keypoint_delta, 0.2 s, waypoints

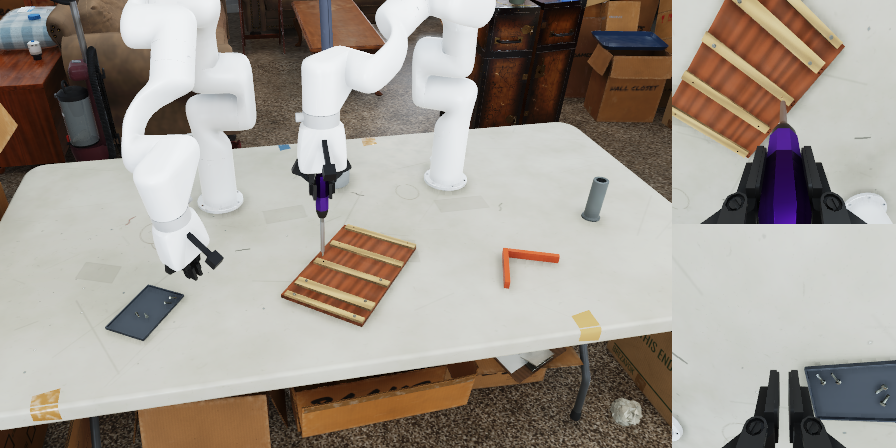R -307 768 963, 8 98 20, -57 21 -80, 7. L -31 641 1085, -1 100 -3, -98 -1 -19, 27. Camera 861, 0 56 83, 100 0 0

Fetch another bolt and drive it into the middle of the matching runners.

R465509479476502504463498503 L501500499523499506473499496
